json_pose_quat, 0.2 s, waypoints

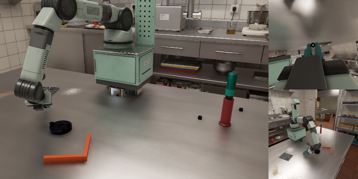R 385 -196 36, -66 -41 -62, 53 -85 -1, 15. Camera 1084 568 480, -84 -40 -36, -42 91 0
{"arm": {"position": [0.385, -0.196, 0.036], "rotation": [0.118, 0.865, 0.251, -0.418], "gripper": 0.015}}

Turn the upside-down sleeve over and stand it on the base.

{"arm": {"position": [0.390, -0.185, 0.047], "rotation": [0.105, 0.891, 0.279, -0.341], "gripper": 0.000}}
